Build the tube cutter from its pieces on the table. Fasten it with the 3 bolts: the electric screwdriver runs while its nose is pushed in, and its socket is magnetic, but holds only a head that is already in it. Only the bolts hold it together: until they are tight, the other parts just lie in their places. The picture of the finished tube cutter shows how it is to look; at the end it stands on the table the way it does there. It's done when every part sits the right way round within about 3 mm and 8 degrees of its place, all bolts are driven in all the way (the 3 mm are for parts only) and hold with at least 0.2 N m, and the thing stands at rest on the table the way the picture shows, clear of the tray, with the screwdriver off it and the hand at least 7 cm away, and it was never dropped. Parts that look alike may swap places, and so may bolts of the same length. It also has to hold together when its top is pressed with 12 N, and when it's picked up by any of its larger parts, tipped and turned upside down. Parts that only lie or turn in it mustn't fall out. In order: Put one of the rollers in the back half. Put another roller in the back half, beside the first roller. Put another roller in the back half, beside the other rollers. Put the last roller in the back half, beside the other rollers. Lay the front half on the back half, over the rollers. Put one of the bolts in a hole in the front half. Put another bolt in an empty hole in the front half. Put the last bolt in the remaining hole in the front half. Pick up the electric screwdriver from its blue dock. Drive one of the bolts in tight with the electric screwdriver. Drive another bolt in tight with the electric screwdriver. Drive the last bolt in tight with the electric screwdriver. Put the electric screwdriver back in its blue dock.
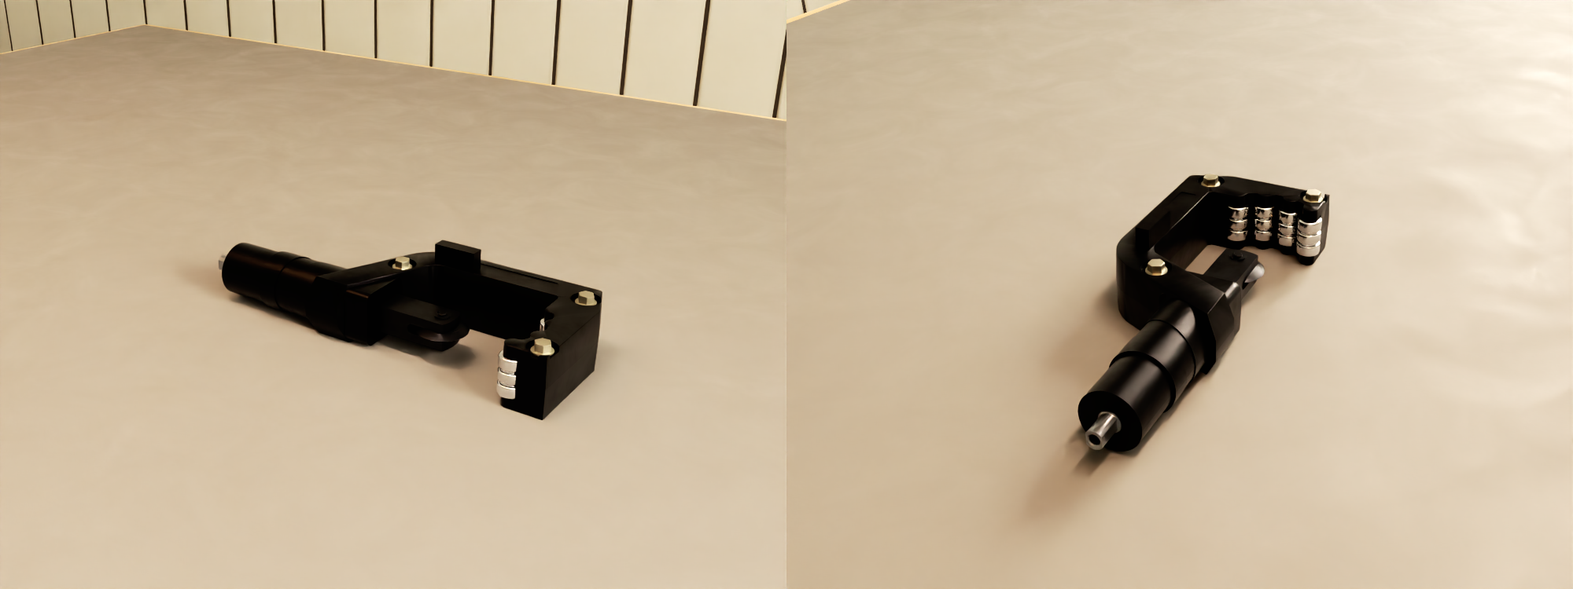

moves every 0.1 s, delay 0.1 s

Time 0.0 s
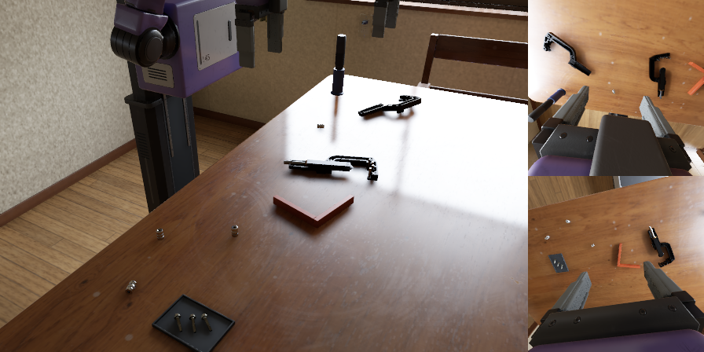C532 R497569459500600500549500587094e448509526 L576578543501600501451501413094e516517602

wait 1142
R500502501501500501500
R499510502502500503500e501500494
R497523506505500507500e501500485
R494540511508500513500e501500474
R491555517512500518500e502501462
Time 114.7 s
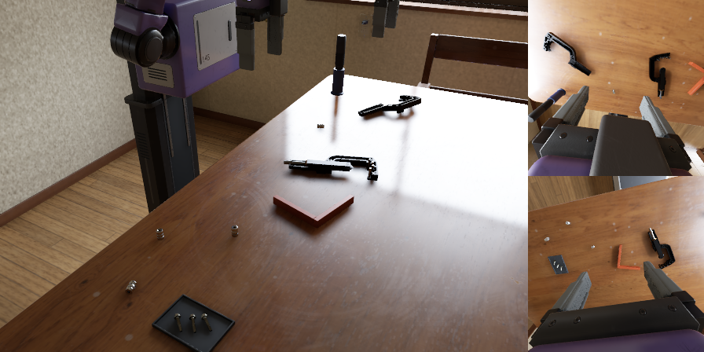C532 R497571460497600502549500587094e448509525 L576578543501600501451501413094e516517602

R488566524513499523500e503503451
R485572531514496525500e503507441
R483573537512493526500e501513433
R483569541510490524500e498520426
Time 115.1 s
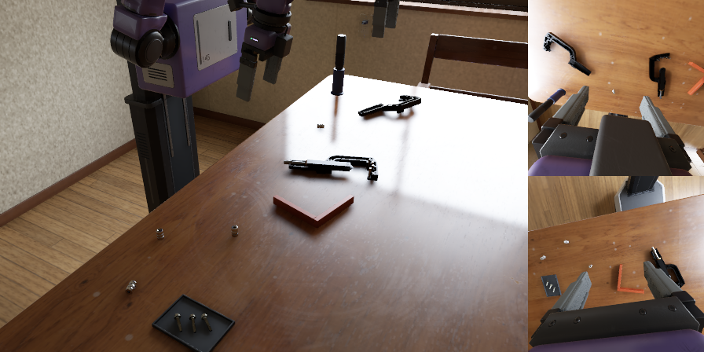C532 R494589466477596514549499587094e449510512 L576578543501600501451501413094e516517602

R486562542506487520500e495527422
R492553541503486513500e491534420
R500543537499486504500e486541422
R509532531496489495500e480546425
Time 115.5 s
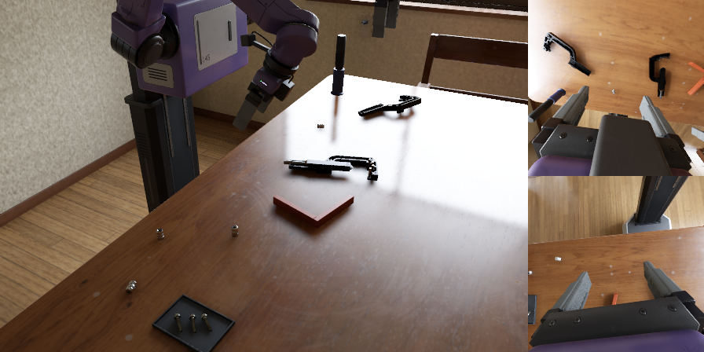C532 R489609478452586518538502592094e448516489 L576578543501600501451501413094e516517602

R517521523494493486500e475550431
R524511514492499479500e470551439
R529501505492504475500e467551447
R531494496491509473500e466549457
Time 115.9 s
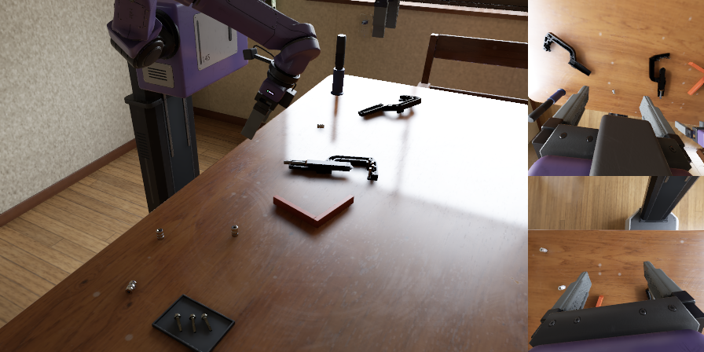C532 R493617486458590509529504596094e442530468 L576578543501600501451501413094e516517602

R530488489492513473500e466545465
R526485485493514475500e468539474
R521484484494514478500e473531481
R515486486496511484500
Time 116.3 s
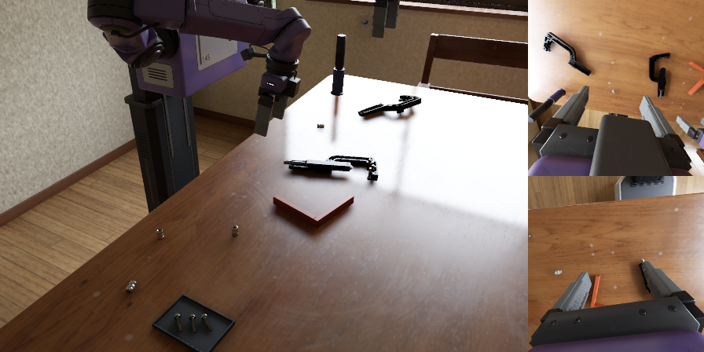C532 R502615485484599503540503592094e432544456 L576579543501600501451501413094e516518602

R509490490497508489500e486514492
hold
hold
hold
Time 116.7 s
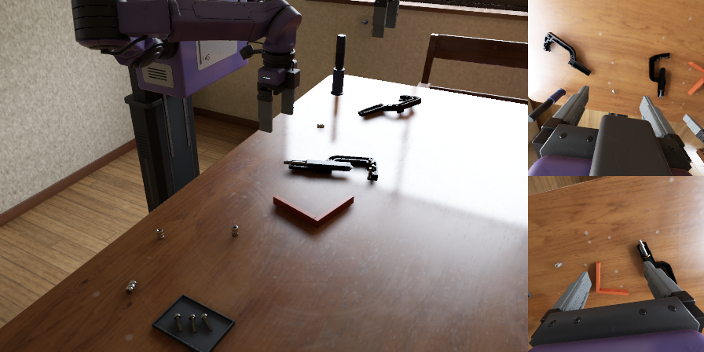C532 R505612481499600500549500587094e427550453 L576578543501600501451501413094e516517602

hold
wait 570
L499505503501499501500
L498516508503496502500e508503505
L496535516506492505500e516506510
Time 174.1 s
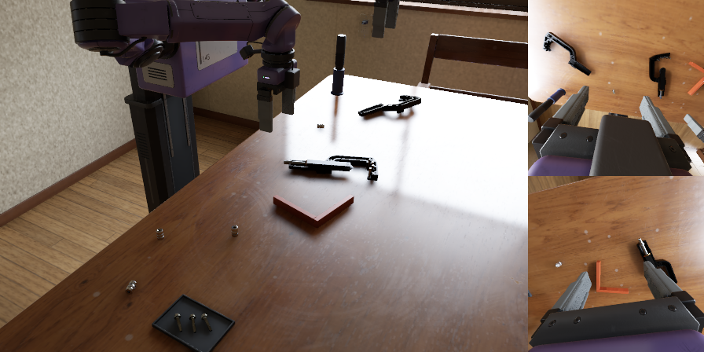C532 R506612481500600500550500587094e427550453 L576579543501600501451501413094e516517602

L492555525510488507500e527511517
L485572533513485508500e536516523
L476583537515484507500e542522530
L467588539515485505500e547528536
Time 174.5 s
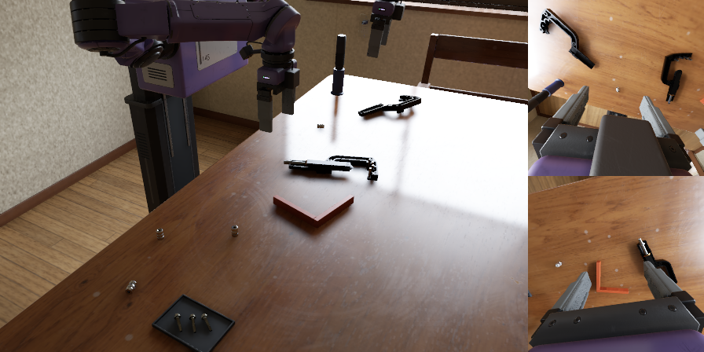C532 R506612481500600500550500587094e427550453 L573595550493599511462507408094e522520606

L459586536512486502500e548534541
L454578530508488498500e547538545
L452567522502489495500e542542548
L454554513496490492500e536544549
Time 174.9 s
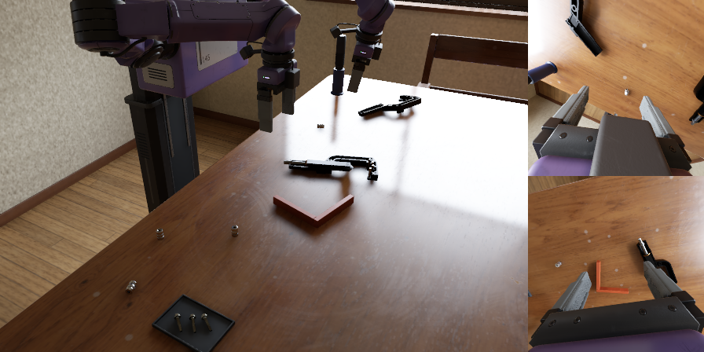C532 R506611481500600500550500587094e427550453 L561621561489597522476519405094e536529617

L458540505490490491500e529543548
R500500500 L464527499486490490500e522540545
L470516495485491491500e516534539
L477508494486492493500e510527532
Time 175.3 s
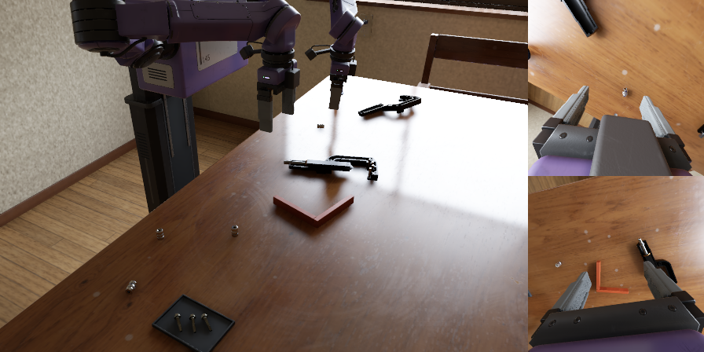C532 R506611481500600500550500587094e427550453 L549634563496599513487512402094e546541631

L485504494489494495500
L492501496
hold
hold
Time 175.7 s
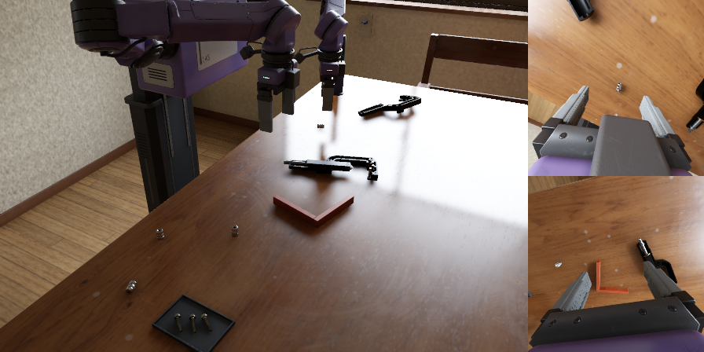C532 R506612481500600500550500587094e427550453 L544635561501600501494501400094e548548639

L499500500
hold
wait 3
L500500500500500500460
L500502499500500500460
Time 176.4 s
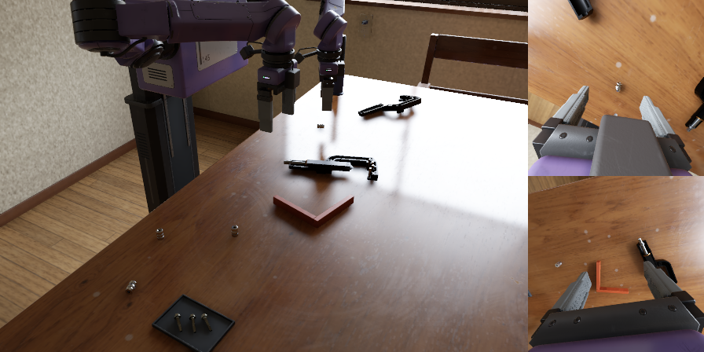C532 R506612481500600500550500587094e427550453 L544635561501600501494501400094e548548639

L498506498500499500460
L496513497500498501475e504507494
L494521495500496501500
L494526493
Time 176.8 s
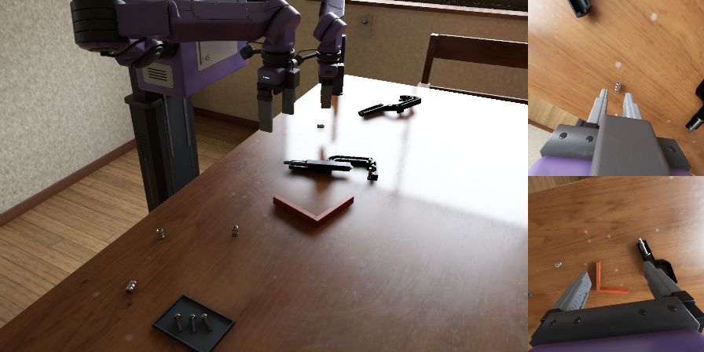C532 R506612481500600500550500587094e427550453 L543637561501600501495501400030e549548638

L494529492500496500500
L495526494499497500500e506512486
L495520496
L497513498
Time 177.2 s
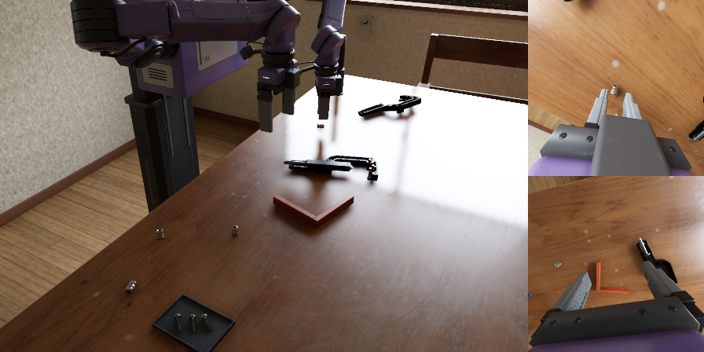C532 R506612481500600500550500587094e427550453 L542645559500600501499501400030e551551633

hold
L499503500
hold
hold
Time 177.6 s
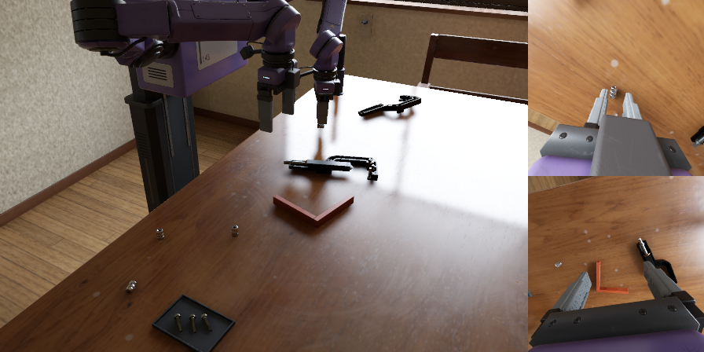C532 R506612481500600500550500587094e427550453 L541648558500600500499500400030e551553632

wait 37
L501500500
L503502500
L506504501500501500500
L510508502500503500500
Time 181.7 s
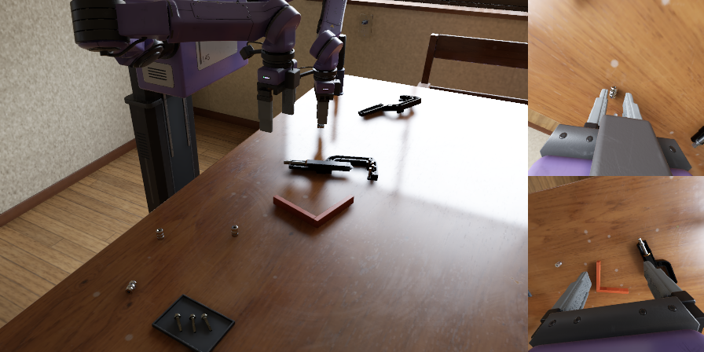C532 R506612481500600500550500587094e427550453 L541648558500600500499500400030e551553632

L511512503
L510514503500503500500
L507514502
L504512501
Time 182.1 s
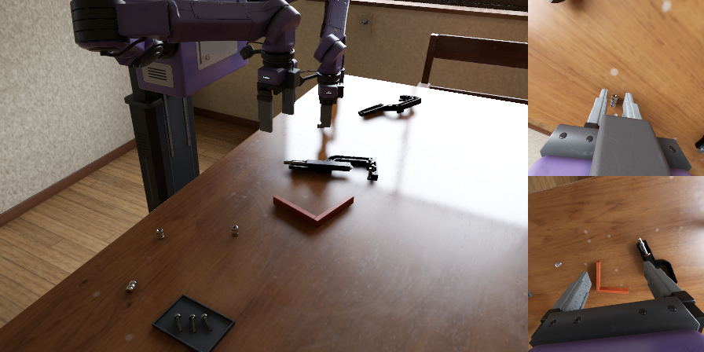C532 R506612481500600500550500587094e427550453 L544651559500600500496500400030e552555633

L501509501e502507499
hold
hold
hold
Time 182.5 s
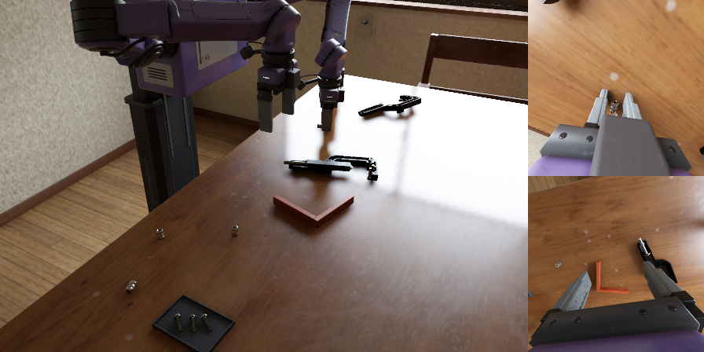C532 R506612481500600500550500587094e427550453 L545654559500600500496500400030e553557632

hold
L500500500500500500470
hold
hold
hold
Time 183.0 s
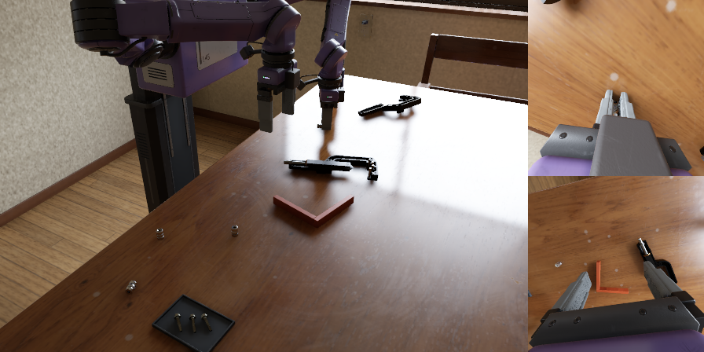C532 R506612481500600500550500587094e427550453 L545654559500600500496500400013e553558632

hold
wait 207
R501500501501500500460 L500499500
R504501505503502498460 L500495500500499500500
R509502512506504495460 L501489500500496500500
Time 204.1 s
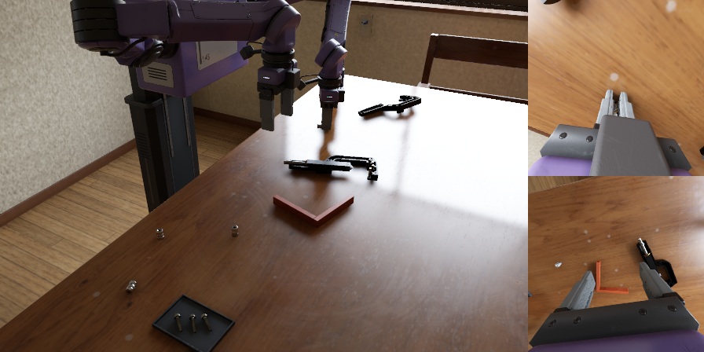C532 R506612481500600500550500587064e427550453 L545654559500600500496500400013e553558632

R517503523512508490476 L504477500500490500500
R524505534518511485500 L509464499500483500500e493481508
R532506543524515481500 L516452498501474500500
R537507550528517478500e495525492 L523444497501466500500e488472510
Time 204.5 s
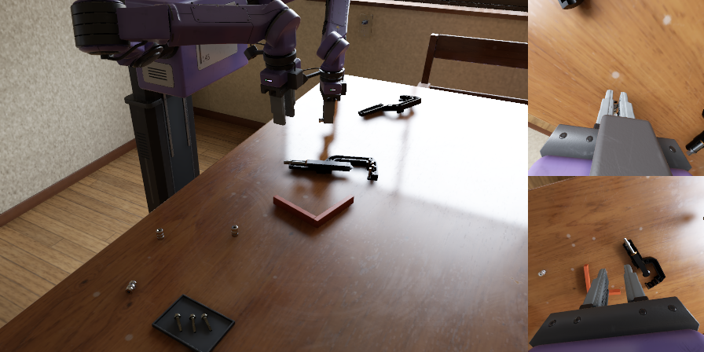C532 R511613488510599512555485582030e427552452 L547647559500600500507500400013e552554634

R540506554532518478500 L530441496501461500500
R541505556535518478500 L536442497500459500500
R542504555537517479500 L538445497500460500500e487474503
R542503555538516479500 L537451498500464500500
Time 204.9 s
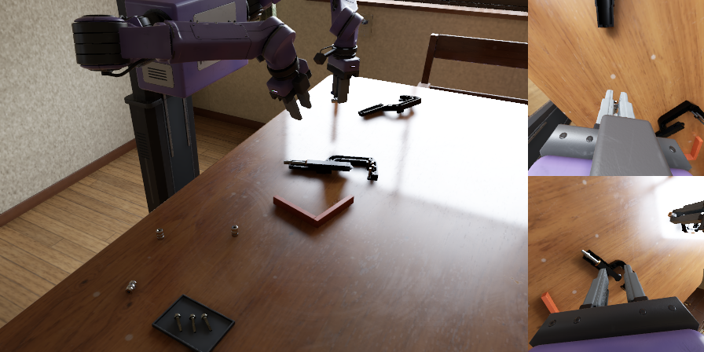C532 R523615503535586537561449560030e427558450 L556630558500600501544500410013e548546636

R542503554539515480500e514533495 L530461498500471500500
R541502553540513481500 L522472499500479500500
R539502552541511483500 L513484499e496494498
R538501549541510484500
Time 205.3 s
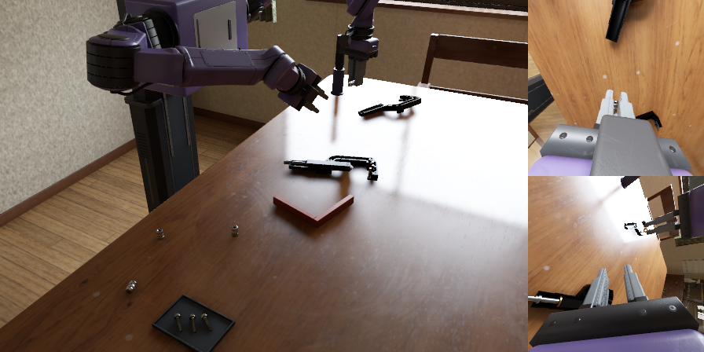C532 R535616520556558560555420525030e431567449 L565618558500600501569500428013e545539636

R538500547540508485500
R537499544539507486500e521600520
R536499542534506488500
R534500538529505491500
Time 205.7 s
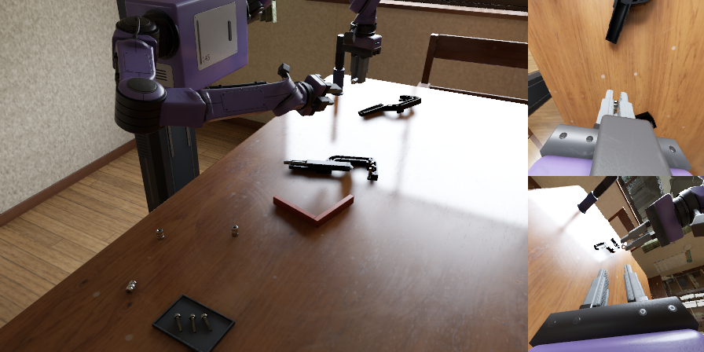C532 R546616535566521572543411487030e439588450 L566617558500600501571500430013e544539636

R531500535520504494500
R528501531513503496500
R522500524
R516500516
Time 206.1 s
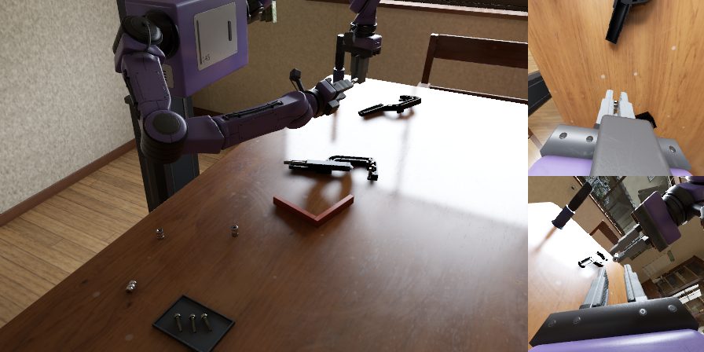C532 R555616545569502572537413467030e446611460 L566617558500600501571500430013e544539636

R509500509
hold
hold
hold
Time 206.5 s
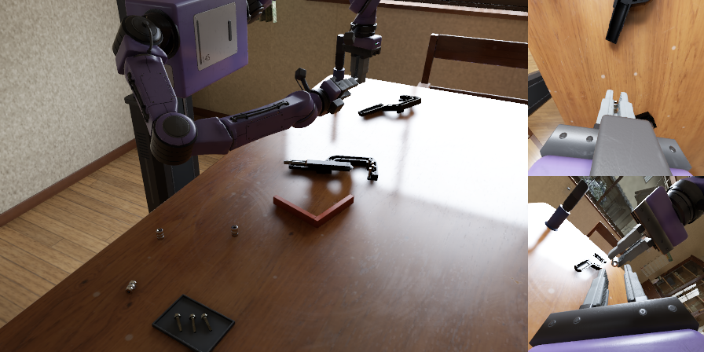C532 R558616548570500571536413465030e450614464 L566617558500600501571500430013e544539636

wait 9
R500500501
R501500502
R503500504
R506500507
R508499510
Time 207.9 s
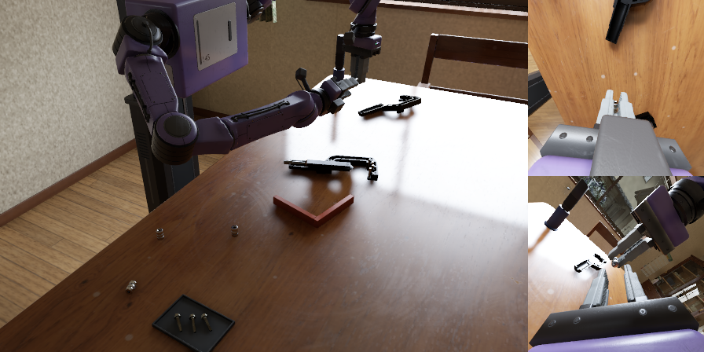C532 R559617549570500571536413465030e450614464 L566617558500600501571500430013e544539636

R509499512
R509499512
R507500509
R505500506
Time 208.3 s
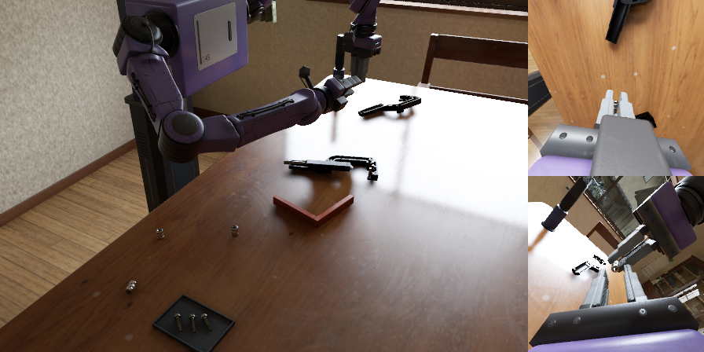C532 R562616552570500571536413465030e454613466 L566617558500600501571500430013e544539636

hold
hold
hold
R500500500500500500470
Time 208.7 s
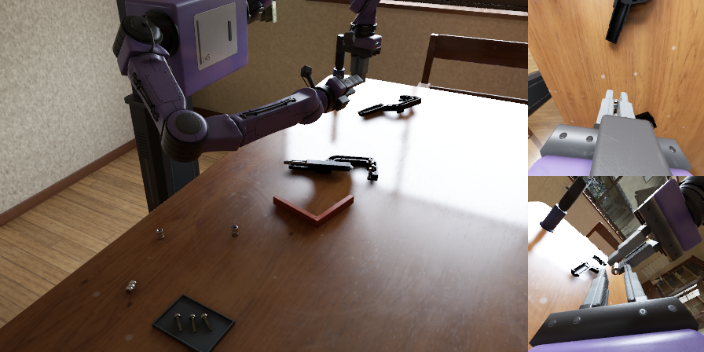C532 R563616553570500571536413465030e455613467 L566617558500600501571500430013e544539636

hold
hold
L500499500
hold
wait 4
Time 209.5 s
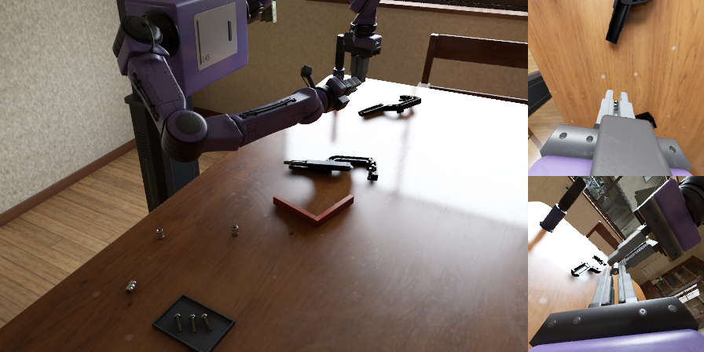C532 R563616553570500571536413465013e455614467 L566617558500600501571500430013e544539636

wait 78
L500499500500500500514
L500499500500500500511
hold
hold
hold
hold
L500500501
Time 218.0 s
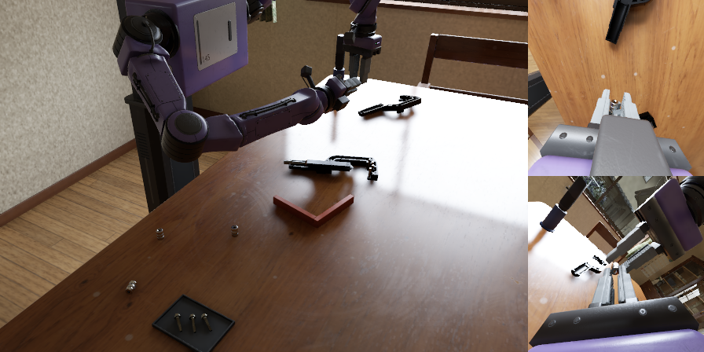C532 R563617553570500571536413465013e455614467 L566617558500600501571500430024e544539636

L501501502
R499500499 L503501504
R497500497 L506500506
R494500491497499503500 L508499508
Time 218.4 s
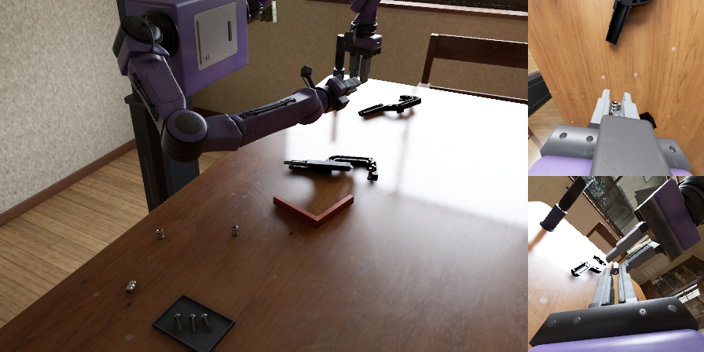C532 R563617553570500571536413465013e455613467 L566617559500600501571500430024e544539636

R492502482493499507500 L509497509
R492504474488499512500 L508497508500500500506
R494509467483500517500 L505496506
R496511463479500521500
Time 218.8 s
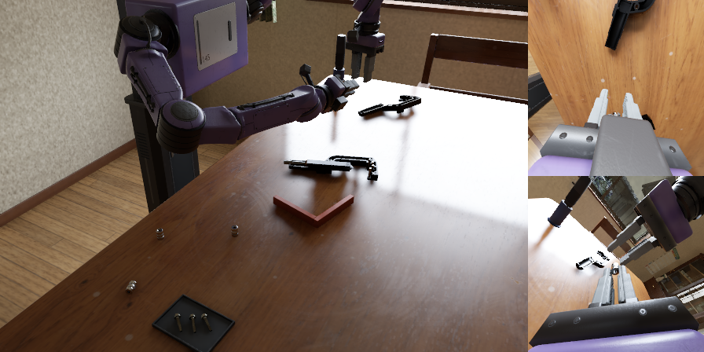C532 R560617548569510572542414471013e455606462 L569616561500600501571500430030e544539638

R501514459475500524500e518381496
R504515454472501527500 Le501501501
R507516449469501529500 L500499500
R507516445467501531500e523404542
